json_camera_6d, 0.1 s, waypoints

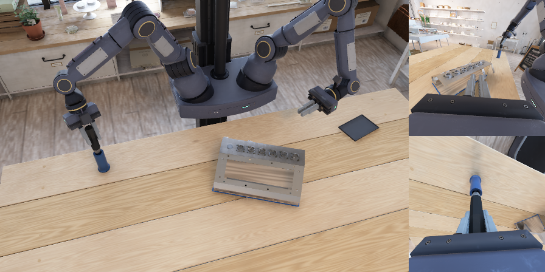R -395 10 1218, 25 83 50, 77 -48 42, 28. L 369 -91 1288, -85 48 -20, -50 -65 57, 7. Base. Camera 1092, -1 -67 -75
{"right": {"position": [-0.395, 0.010, 1.218], "rotation": [-0.592, -0.279, 0.756, 0.768, -0.481, 0.424], "gripper": 0.028}, "left": {"position": [0.369, -0.091, 1.288], "rotation": [-0.144, -0.590, -0.794, -0.503, -0.647, 0.572], "gripper": 0.007}, "base": [0.000, 0.000, 0.000]}

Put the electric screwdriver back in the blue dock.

{"right": {"position": [-0.396, 0.016, 1.224], "rotation": [-0.584, -0.276, 0.763, 0.774, -0.473, 0.421], "gripper": 0.000}, "left": {"position": [0.369, -0.091, 1.289], "rotation": [-0.146, -0.594, -0.791, -0.503, -0.644, 0.576], "gripper": 0.009}, "base": [0.000, 0.001, 0.000]}
